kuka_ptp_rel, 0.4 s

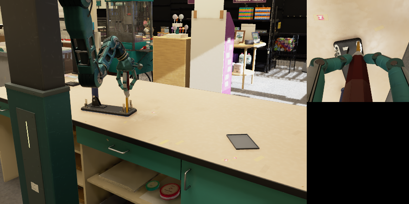R joints -21 8 116 -28 -94 -143, 443 86 158, 0 1 -100, -90 44 0, 25, tips 0 -21 152, 18 11 151, -17 10 152. Torso joints 728. Base. Camera -717 -969 543, 76 58 -28, 60 -80 -1

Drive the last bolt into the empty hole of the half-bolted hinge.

PTP_REL {A1 0.13, A2 -0.38, A3 -0.85, A4 0.11, A5 1.09, A6 0.46}
GRIP(9.7)
